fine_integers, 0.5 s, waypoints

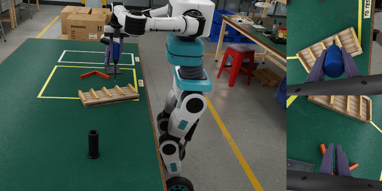R 490 -97 108, 9 60 -79, 85 37 38, 7. L 422 96 217, 1 -2 -100, -99 -15 0, 35. Base. Camera 314 1519 724, -4 -89 -46, -100 0 7
49025,-9732,10826,-13936,-23961,-8740,653,42240,9599,21673,23661,-20439,303,3526,0,0,0

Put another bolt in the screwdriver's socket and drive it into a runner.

49369,-12909,9581,-10286,-27690,-7107,827,41753,9664,20330,23975,-20248,0,21,-13,4,-2
